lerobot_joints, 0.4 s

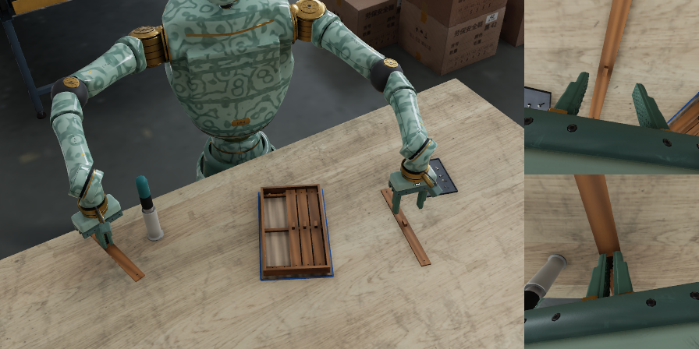R joints 115 48 -120 62 -100 92 -47, 598 -440 146, 0 0 -100, 49 -87 0, 7. L joints 90 33 -77 45 112 -107 -134, 655 356 99, 0 -2 -100, 3 -100 2, 60. Torso joints 255. Base. Camera 1728 -231 1374, -71 13 -69, 23 97 -5
{"right_j1.pos": 114.5, "right_j2.pos": 48.4, "right_j3.pos": -119.5, "right_j4.pos": 62.1, "right_j5.pos": -100.3, "right_j6.pos": 92.1, "right_j7.pos": -47.3, "right_grip.pos": 6, "left_j1.pos": 89.9, "left_j2.pos": 32.6, "left_j3.pos": -77.0, "left_j4.pos": 44.5, "left_j5.pos": 112.4, "left_j6.pos": -106.6, "left_j7.pos": -133.7, "left_grip.pos": 54, "t1.pos": 254.6, "forward.pos": 0.0, "left.pos": 0.0, "turn_left.pos": 0.0}

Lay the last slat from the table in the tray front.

{"right_j1.pos": 114.5, "right_j2.pos": 48.4, "right_j3.pos": -119.6, "right_j4.pos": 62.1, "right_j5.pos": -100.3, "right_j6.pos": 92.1, "right_j7.pos": -47.3, "right_grip.pos": 0, "left_j1.pos": 88.5, "left_j2.pos": 33.1, "left_j3.pos": -76.9, "left_j4.pos": 45.1, "left_j5.pos": 111.4, "left_j6.pos": -105.1, "left_j7.pos": -134.4, "left_grip.pos": 21, "t1.pos": 254.6, "forward.pos": 0.0, "left.pos": 0.1, "turn_left.pos": 0.0}
